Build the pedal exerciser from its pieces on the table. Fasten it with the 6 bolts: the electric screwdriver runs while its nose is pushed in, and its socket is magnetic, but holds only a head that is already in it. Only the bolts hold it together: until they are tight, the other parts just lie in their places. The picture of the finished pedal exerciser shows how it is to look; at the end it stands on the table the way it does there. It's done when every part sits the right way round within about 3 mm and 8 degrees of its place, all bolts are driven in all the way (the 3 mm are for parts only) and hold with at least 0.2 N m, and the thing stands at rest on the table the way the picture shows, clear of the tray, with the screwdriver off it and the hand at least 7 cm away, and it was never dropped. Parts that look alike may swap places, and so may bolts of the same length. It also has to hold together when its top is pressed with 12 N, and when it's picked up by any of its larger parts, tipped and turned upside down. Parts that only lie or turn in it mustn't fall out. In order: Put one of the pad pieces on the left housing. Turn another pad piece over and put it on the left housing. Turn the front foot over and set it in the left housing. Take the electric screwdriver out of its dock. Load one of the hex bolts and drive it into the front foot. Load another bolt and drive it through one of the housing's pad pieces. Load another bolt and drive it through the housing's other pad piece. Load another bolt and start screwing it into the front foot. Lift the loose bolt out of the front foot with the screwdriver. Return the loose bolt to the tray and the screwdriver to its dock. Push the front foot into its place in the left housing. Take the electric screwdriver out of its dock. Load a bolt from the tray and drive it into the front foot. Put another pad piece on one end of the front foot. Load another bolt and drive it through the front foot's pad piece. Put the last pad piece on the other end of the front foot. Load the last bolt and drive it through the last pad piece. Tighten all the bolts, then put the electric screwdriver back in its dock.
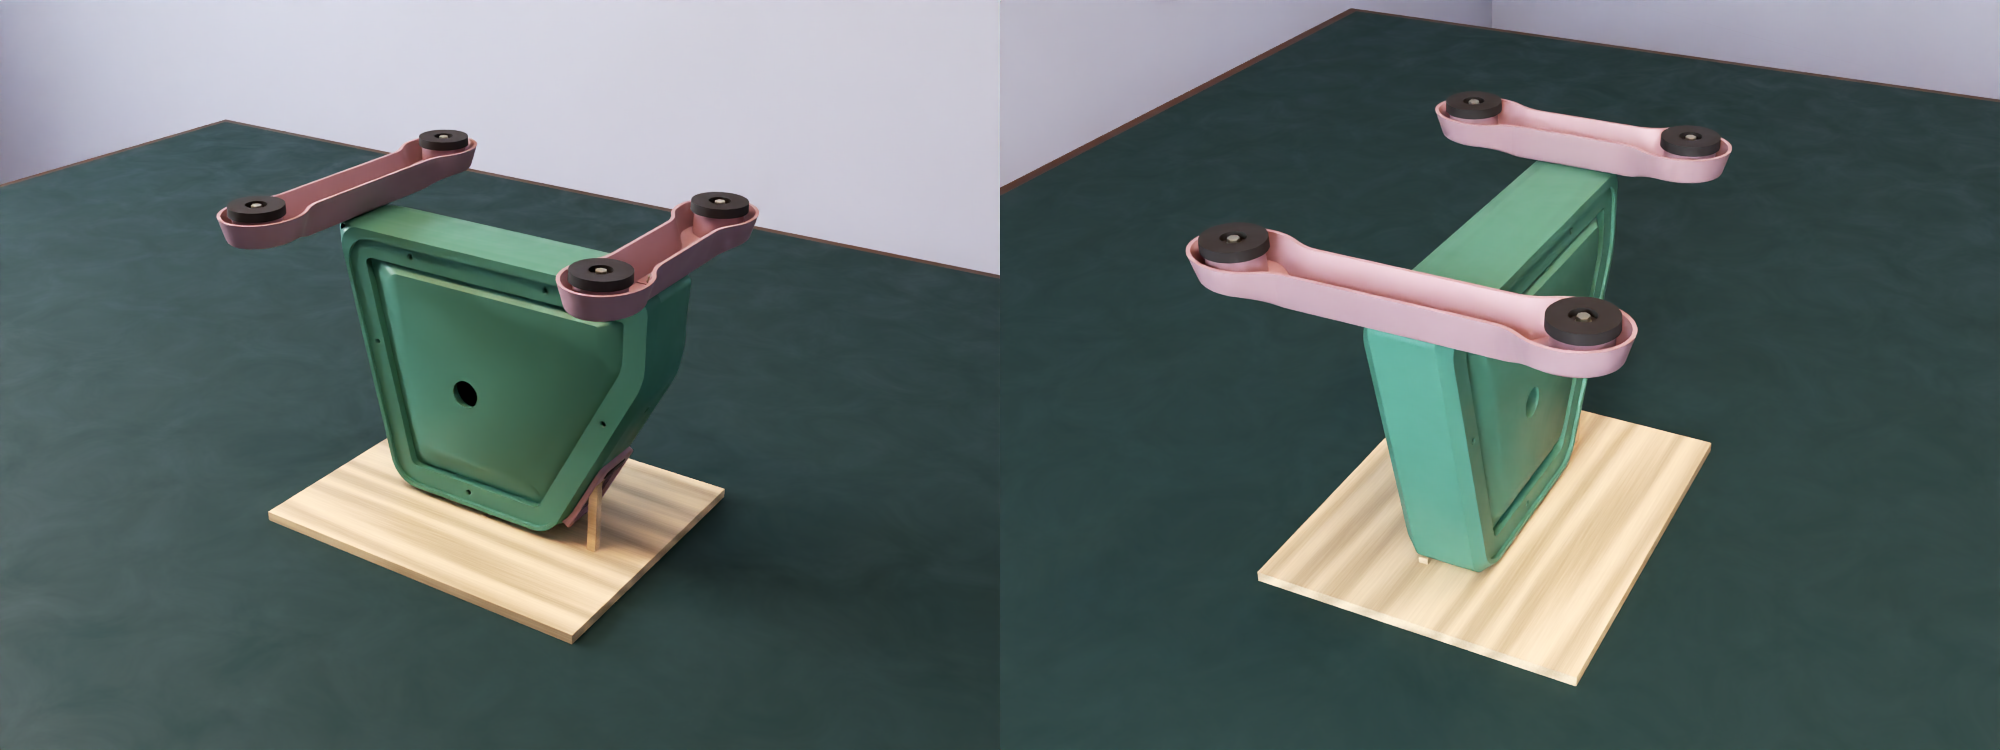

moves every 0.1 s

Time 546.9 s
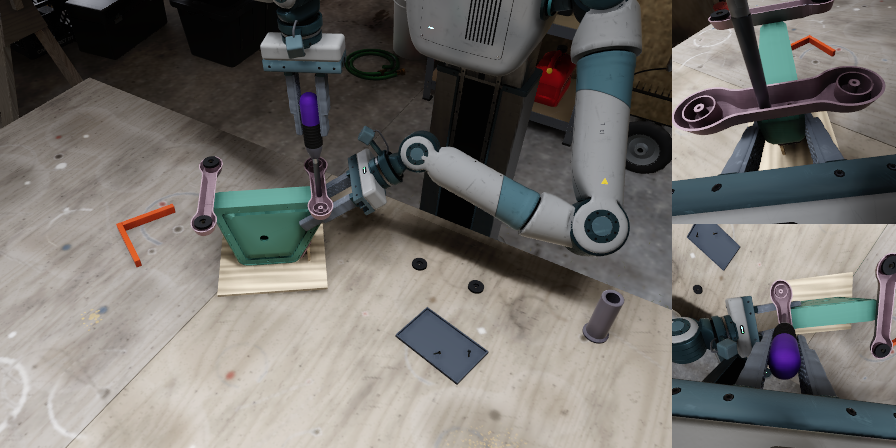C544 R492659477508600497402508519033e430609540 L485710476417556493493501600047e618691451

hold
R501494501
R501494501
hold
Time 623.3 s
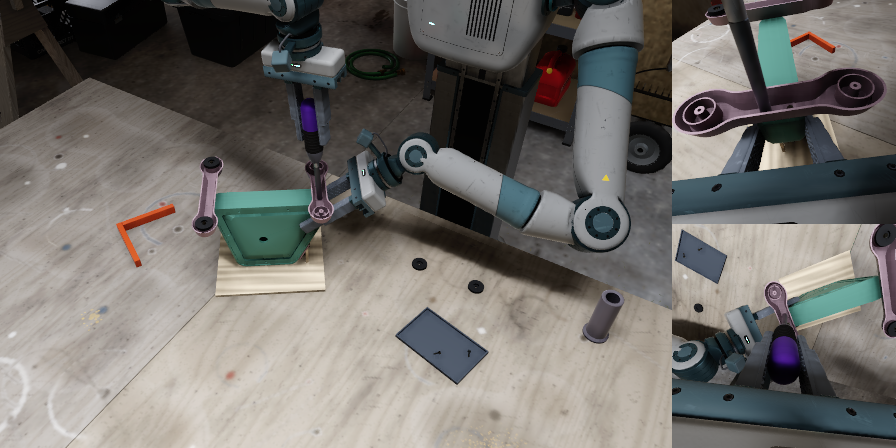C544 R492662475509600502409507542033e432613536 L485712476418557494492500600047e618689451

hold
hold
hold
hold
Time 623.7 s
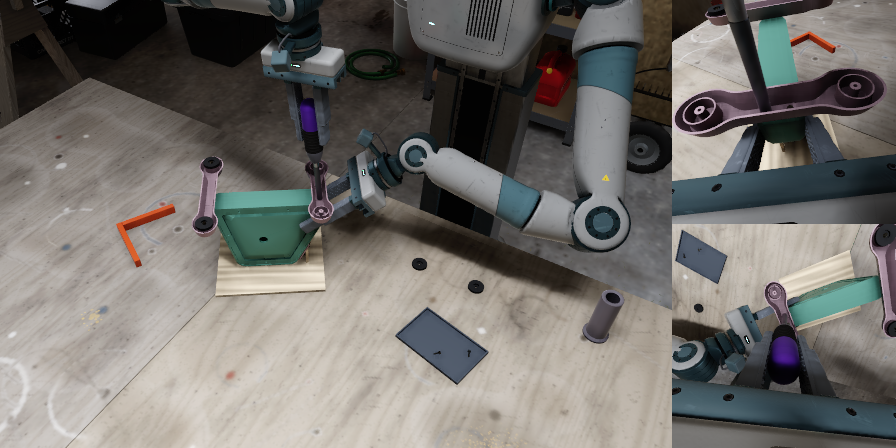C544 R492662475509600502409507542033e432613536 L485712476418557494492500600047e618689451

R500500501
R499498501499500499500e497498504
R496495502498501497500 Le499499499
R494495503497501496500e492501514
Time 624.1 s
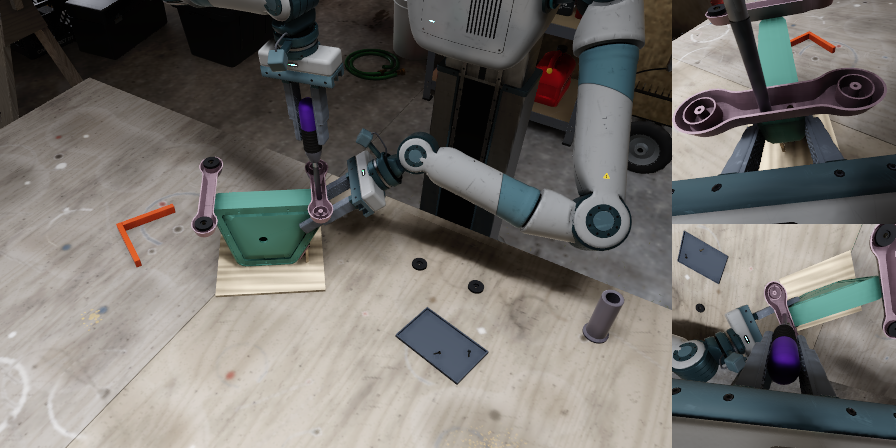C544 R491662475511599501410509542033e431613538 L485712476419558494493500600047e619688452

R494496504497500495500
R495496504497500496500
hold
R499499502
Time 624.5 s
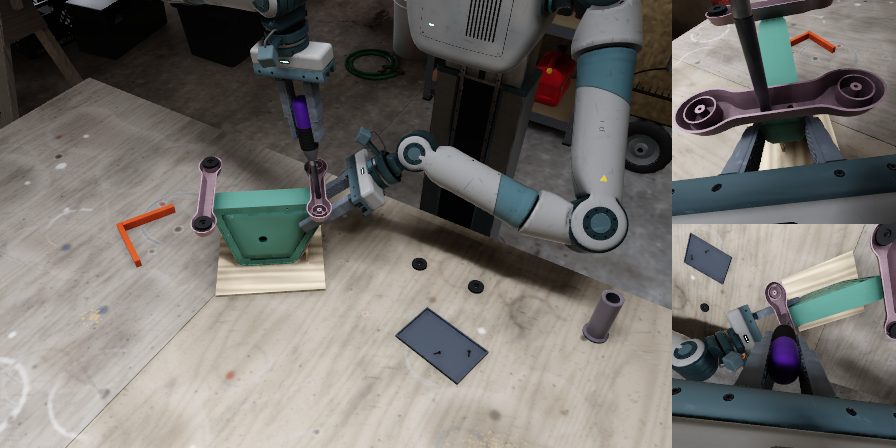C544 R490661476514599499410513542033e429614541 L485711476419558494492500600047e617689451

hold
R501498500
L502500500
R500498501
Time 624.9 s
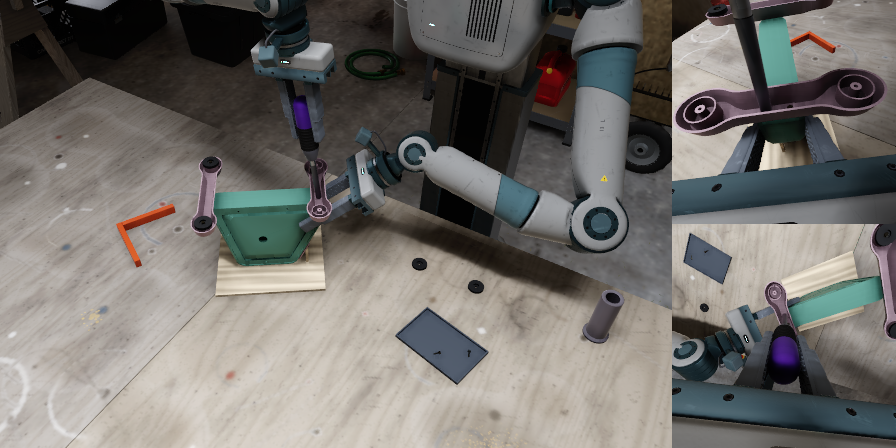C544 R490661476514599499410513542033e429614541 L485711476419558494492500600047e617689451

hold
hold
hold
hold
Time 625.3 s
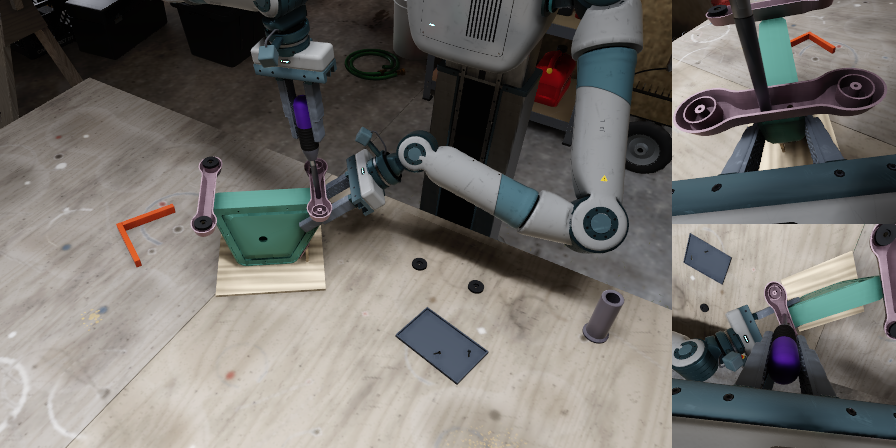C544 R490661476514599499410513542033e429614541 L485711476419558494492500600047e617689451

hold
hold
hold
hold
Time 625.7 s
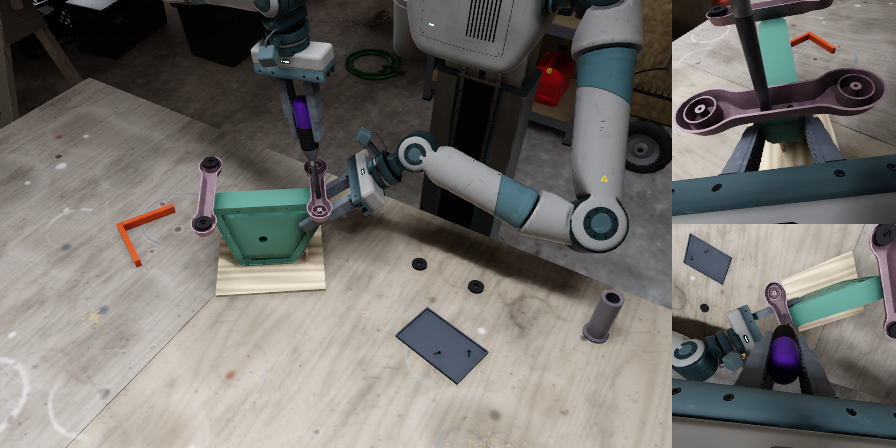C544 R490661476514599499410513542033e429614541 L485711476419558494492500600047e618690451

R499498502498500498500
R498498503498500497500
R496499503498500495500
R495499504497500494500
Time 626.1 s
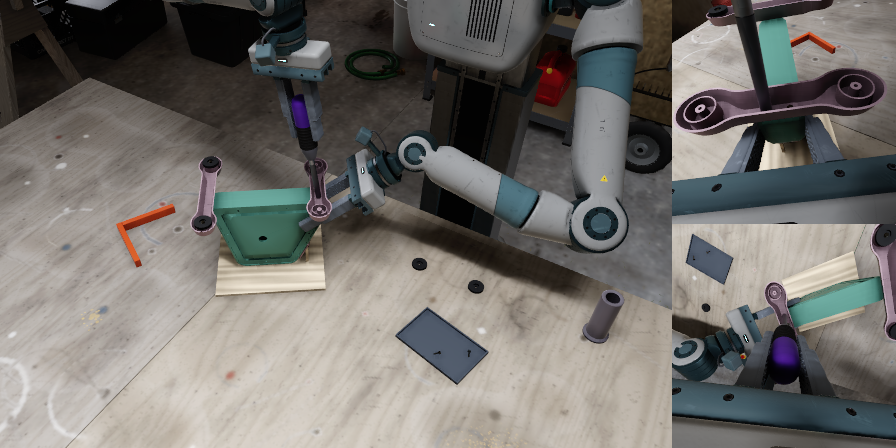C544 R489661476515599498410515541033e428614543 L485711476419558493492501600047e617689451

R496500503
R498499503
hold
hold
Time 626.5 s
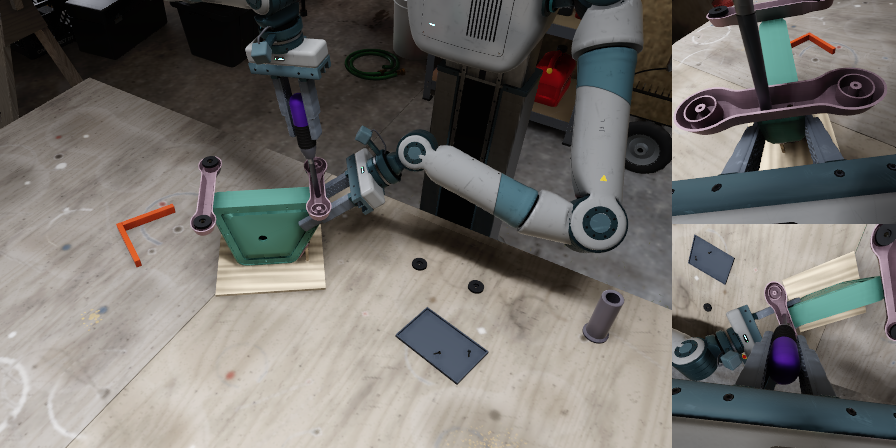C544 R489661477516599497410516541033e427615544 L485711476418557493492501600047e617690451

hold
hold
hold
hold
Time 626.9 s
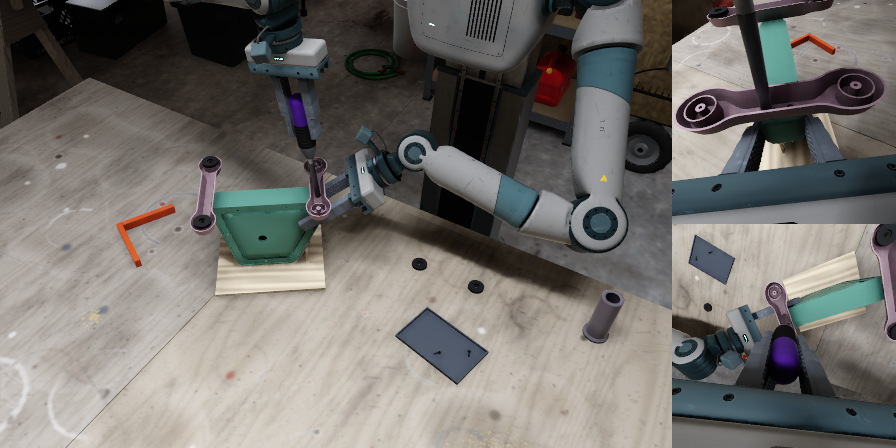C544 R488661477517599497410516541033e427615545 L485711476418557493492501600047e617690451

hold
hold
R500500501
hold
